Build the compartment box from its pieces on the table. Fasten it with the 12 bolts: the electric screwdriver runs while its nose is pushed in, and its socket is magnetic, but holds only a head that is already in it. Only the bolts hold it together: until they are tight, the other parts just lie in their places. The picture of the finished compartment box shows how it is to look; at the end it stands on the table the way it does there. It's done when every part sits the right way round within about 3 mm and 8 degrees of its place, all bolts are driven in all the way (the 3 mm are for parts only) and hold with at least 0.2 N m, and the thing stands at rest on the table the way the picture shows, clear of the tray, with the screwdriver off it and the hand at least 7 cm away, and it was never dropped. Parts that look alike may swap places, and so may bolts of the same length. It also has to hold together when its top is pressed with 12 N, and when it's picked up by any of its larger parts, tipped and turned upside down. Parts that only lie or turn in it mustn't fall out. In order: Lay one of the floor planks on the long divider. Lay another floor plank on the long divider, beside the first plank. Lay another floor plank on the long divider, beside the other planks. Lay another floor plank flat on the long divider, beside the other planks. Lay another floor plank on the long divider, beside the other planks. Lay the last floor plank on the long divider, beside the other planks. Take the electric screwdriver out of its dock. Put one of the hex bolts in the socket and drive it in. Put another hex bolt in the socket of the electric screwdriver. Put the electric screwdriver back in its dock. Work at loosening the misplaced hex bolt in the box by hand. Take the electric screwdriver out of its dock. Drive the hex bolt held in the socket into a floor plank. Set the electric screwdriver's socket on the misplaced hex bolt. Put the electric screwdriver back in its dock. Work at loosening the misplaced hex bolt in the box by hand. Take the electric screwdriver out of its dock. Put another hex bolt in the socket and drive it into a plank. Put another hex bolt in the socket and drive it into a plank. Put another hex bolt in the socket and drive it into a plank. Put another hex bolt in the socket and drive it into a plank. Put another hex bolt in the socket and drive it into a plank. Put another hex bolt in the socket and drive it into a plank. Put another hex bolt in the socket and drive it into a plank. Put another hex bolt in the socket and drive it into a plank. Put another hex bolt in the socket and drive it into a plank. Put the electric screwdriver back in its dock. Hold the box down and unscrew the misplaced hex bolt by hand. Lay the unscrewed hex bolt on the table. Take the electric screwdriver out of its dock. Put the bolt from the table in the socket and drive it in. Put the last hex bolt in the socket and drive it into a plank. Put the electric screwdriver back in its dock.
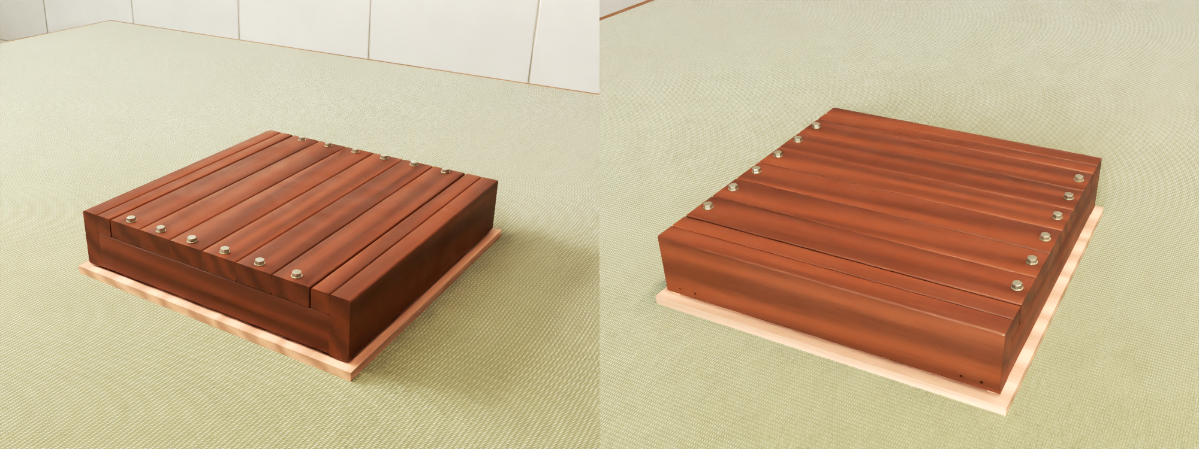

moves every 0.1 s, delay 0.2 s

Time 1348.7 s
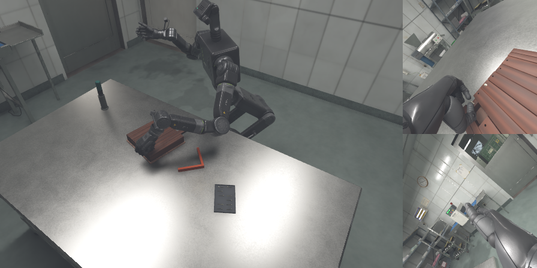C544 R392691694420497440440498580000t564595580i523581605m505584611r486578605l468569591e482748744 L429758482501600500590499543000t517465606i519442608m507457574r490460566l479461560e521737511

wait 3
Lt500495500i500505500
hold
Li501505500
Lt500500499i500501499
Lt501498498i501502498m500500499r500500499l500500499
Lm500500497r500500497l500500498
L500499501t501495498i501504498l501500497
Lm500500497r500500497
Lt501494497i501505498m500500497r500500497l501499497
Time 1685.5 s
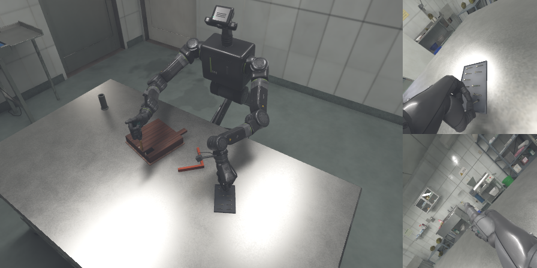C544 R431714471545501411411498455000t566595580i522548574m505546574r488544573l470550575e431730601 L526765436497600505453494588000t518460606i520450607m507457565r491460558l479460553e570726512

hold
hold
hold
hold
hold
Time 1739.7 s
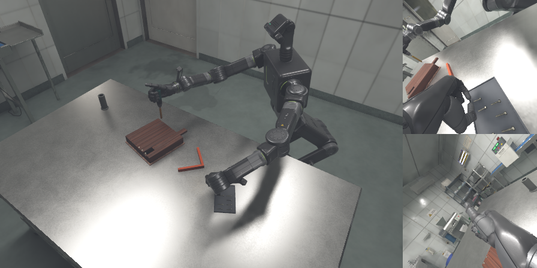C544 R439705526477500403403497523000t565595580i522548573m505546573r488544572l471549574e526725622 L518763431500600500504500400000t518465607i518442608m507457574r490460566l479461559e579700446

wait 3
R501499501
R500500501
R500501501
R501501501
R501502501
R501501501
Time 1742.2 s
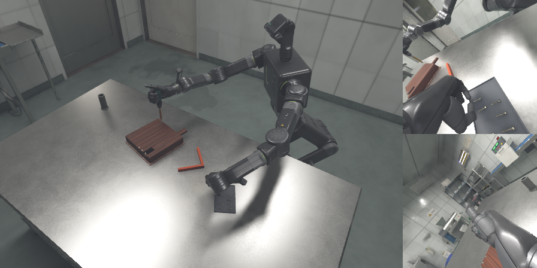C544 R438707526477500403403497523000t565595580i522548573m505546573r488544572l471549574e526726622 L518763431500600500504500400000t518465607i518442608m507457574r490460566l479461559e579700446

R501499501
R501501502
R502502502
R502501502
hold
R501498501
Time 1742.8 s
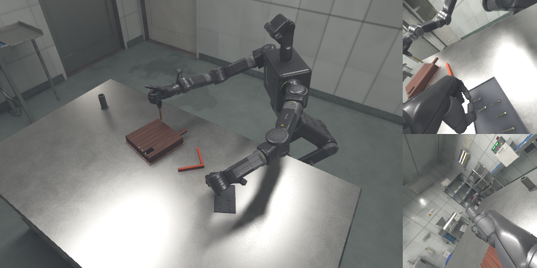C544 R438708526477500403403497523000t565595580i522548573m505546573r488544572l471549574e526726622 L518763431500600500504500400000t518465607i518442608m507457574r490460566l479461559e579700446

hold
hold
hold
hold
hold
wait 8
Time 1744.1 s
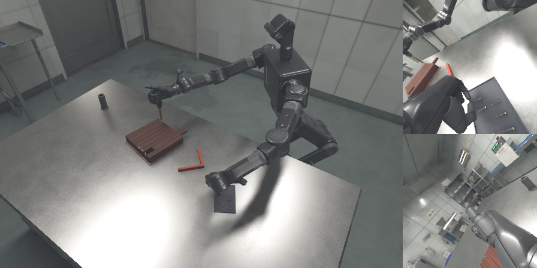C544 R438708526477500403403497523000t565595580i522548573m505546573r488544572l471549574e527727622 L518763431500600500504500400000t518465607i518442608m507457574r490460566l479461559e579700446

R501500501
R502502501
R502503501
R502502501
R501502501
R502502501m500500497
R502501501
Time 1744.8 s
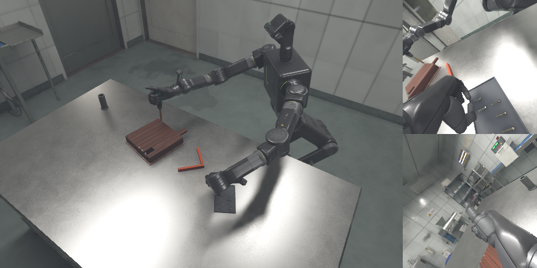C544 R438710526477500403403497523000t565595580i522548573m505546573r488544572l471549574e527728621 L518763431500600500504500400000t518465607i518442608m507457574r490460566l479461559e579700446

R502500501
R501500501
hold
hold
hold
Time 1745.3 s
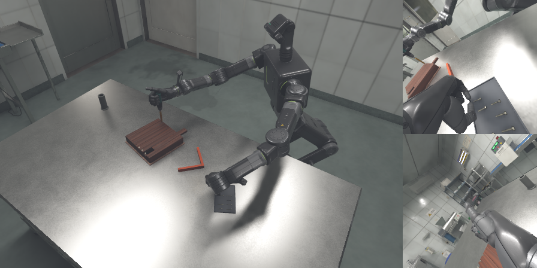C544 R438711526477500403403497523000t565595580i522548573m505546573r488544572l471549574e527729621 L518763431500600500504500400000t518465607i518442608m507457574r490460566l479461559e579700446

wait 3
R501501502
R501503501
R501505501
R501505501
R500505501
hold
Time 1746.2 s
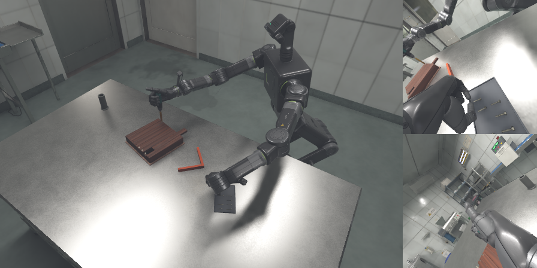C544 R439712526477501403403497523000t565595580i522548573m505546573r488544572l471549574e527728621 L518763431500600500504500400000t518465607i518442608m507457574r490460566l479461559e579700446

hold
hold
hold
Re505509493
R500504502
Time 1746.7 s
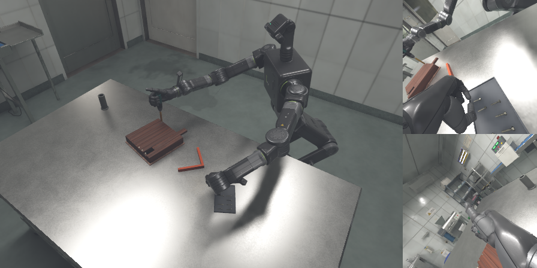C544 R439712526477502403403497523000t565595580i522548573m505546573r488544572l471549574e527728621 L518763431500600500504500400000t518465607i518442608m507457574r490460566l479461559e578700446

R501506502
hold
R500505502
R500505502
R500506501
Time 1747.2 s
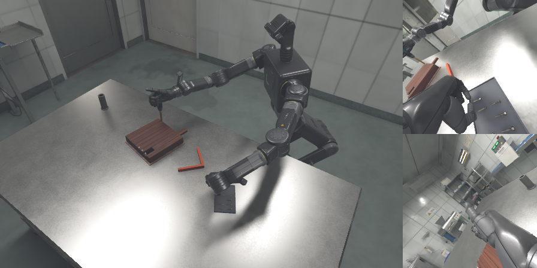C544 R439712526477502403403496523000t565595580i522548573m505546573r488544572l471549574e528730620 L518763431500600500504500400000t518465607i518442608m507457574r490460566l479461559e579700446

hold
R500506502
hold
R500506502
R500507502
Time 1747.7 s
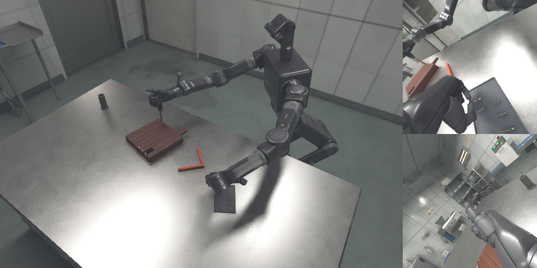C544 R439713526477502403403496523000t565595580i522548573m505546573r488544572l471549574e528730620 L518763431500600500504500400000t518465607i518442608m507457574r490460566l479461559e578700446

hold
hold
hold
hold
R500507502
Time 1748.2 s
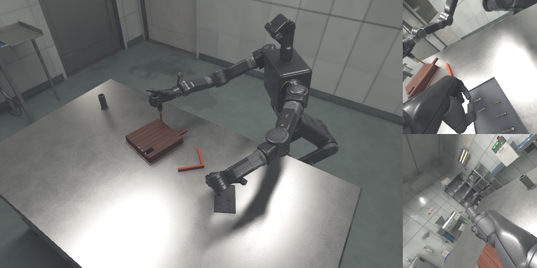C544 R439713526477502403403496523000t566595580i522548573m505546573r488544572l471549574e528730620 L518763431500600500504500400000t518465607i518442608m507457574r490460566l479461559e578700446

hold
hold
hold
hold
R500507502
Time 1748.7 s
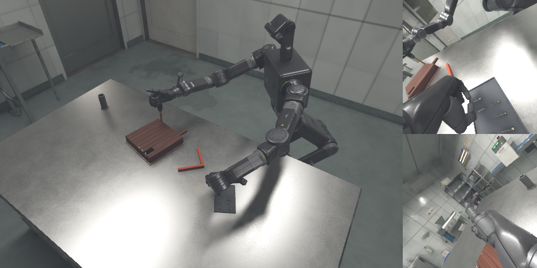C544 R439713526477502403403496523000t566595580i522548573m505546573r488544572l471549574e528730620 L518763431500600500504500400000t518465607i518442608m507457574r490460566l479461559e578701446

hold
hold
R499507503
hold
hold
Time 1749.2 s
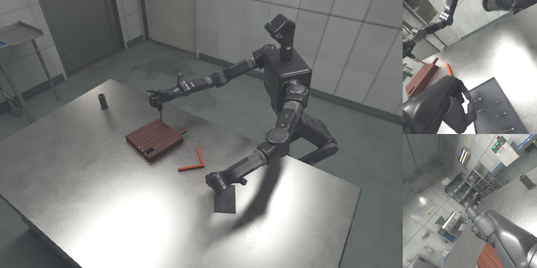C544 R439713526477502403403496523000t566595580i522548573m505546573r488544572l471549574e528730620 L518763431500600500504500400000t518465607i518442608m507457574r490460566l479461559e578700446

R500507502
hold
R500507502
hold
hold
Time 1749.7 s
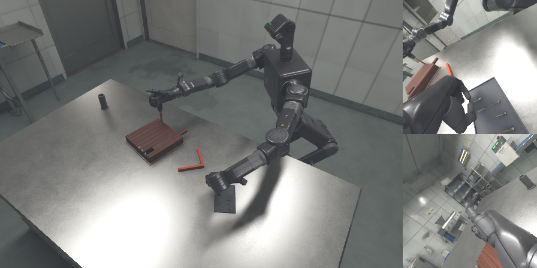C544 R439714526477502403403496523000t566595580i522548573m505546573r488544572l471549574e528731620 L518763431500600500504500400000t518465607i518442608m507457574r490460566l479461559e578700446

R500507502
hold
R500507502
hold
hold
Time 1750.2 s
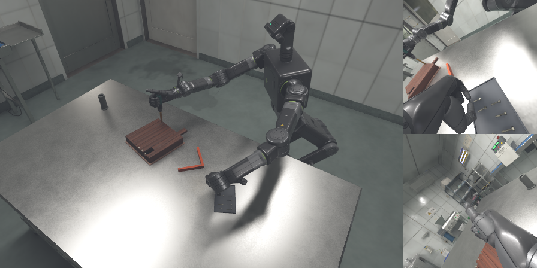C544 R439714526477502403403496523000t566595580i522548573m505546573r488544572l471549574e529731620 L518763431500600500504500400000t518465607i518442608m507457574r490460566l479461559e578700446

R500508502
hold
hold
hold
R499507503
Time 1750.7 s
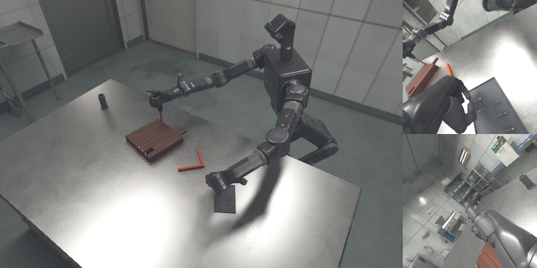C544 R439714526477502403403496523000t566595580i522548573m505546573r488544572l471549574e529731620 L518763431500600500504500400000t518465607i518442608m507457574r490460566l479461559e578700446

hold
hold
Ri500500497r500500497
Rm500500496l500499499
hold
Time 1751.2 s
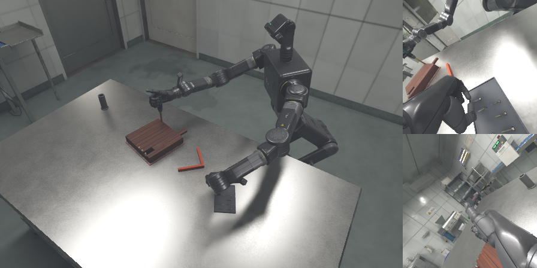C544 R439714526477502403403496523000t566595580i522547573m505545573r488543572l471549574e528730620 L518763431500600500504500400000t518465607i518442608m507457574r490460566l479461559e578701446

R500508502
hold
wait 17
L503499502
L505498503500501500500
L506498503
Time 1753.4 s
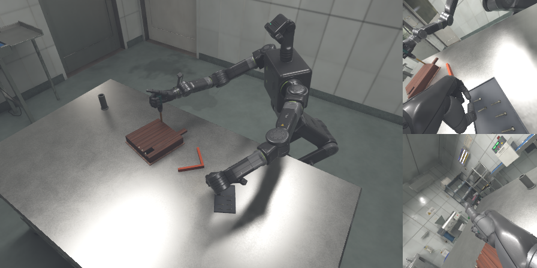C544 R439714526477502403403496523000t566595580i522547573m505545573r488543572l471548574e529731620 L518763431500600500504500400000t518465607i518442608m507457574r490460566l479461559e578700446

L505498504500502501500
L504499503
hold
hold
hold
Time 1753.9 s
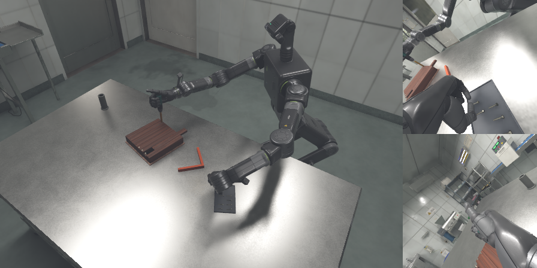C544 R439714526477502403403496523000t566595580i522547573m505545573r488543572l471548574e529731620 L520763432499600500502500400000t518465607i518442608m507457574r490460566l479461559e582700444

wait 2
L500502502
L500505502
L501508501
L501508501
L501507501
L500505501
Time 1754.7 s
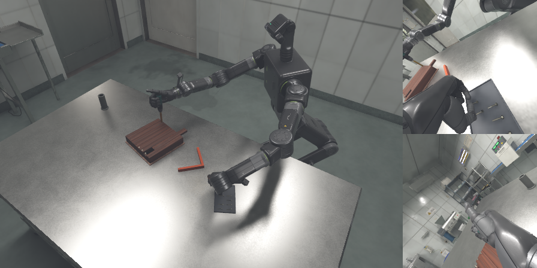C544 R439714526477502403403496523000t566595580i522547573m505545573r488543572l471548574e529731620 L520765432499600500502500400000t518465607i518442608m507457574r490460566l479461559e582701444

L500503501
L500502501
hold
L501500501
hold
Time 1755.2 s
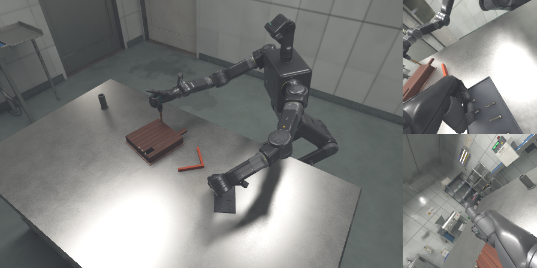C544 R439714526477502403403496523000t566595580i522547573m505545573r488543572l471548574e529731620 L520768432499600500502500400000t518465607i518442608m507457574r490460566l479461559e581702445

hold
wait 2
Le499507501
hold
L501500501
L500501501
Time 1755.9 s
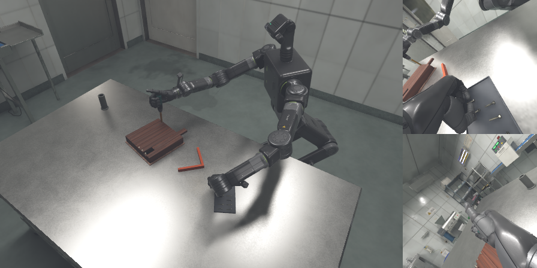C544 R439714526477502403403496523000t566595580i522547573m505545573r488543572l471548574e529731620 L520768432500600500502500400000t518465607i518442608m507457574r490460566l479461559e581703445

hold
L500500501
L501501501
hold
Lt500499500
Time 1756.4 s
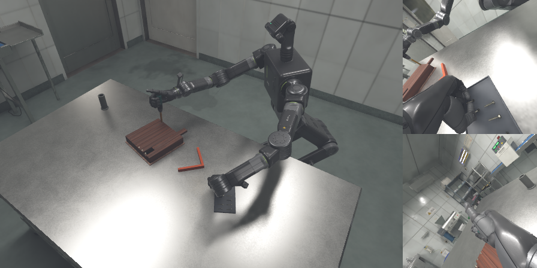C544 R439714526477502403403496523000t566594580i522547573m505545573r488543572l471548574e529730619 L520769432499600500502500400000t518465607i518442608m507457574r490460566l479461559e581704445

Li500499501
hold
hold
Lt500499500i500501501e499505501
Lt499496500i500504501
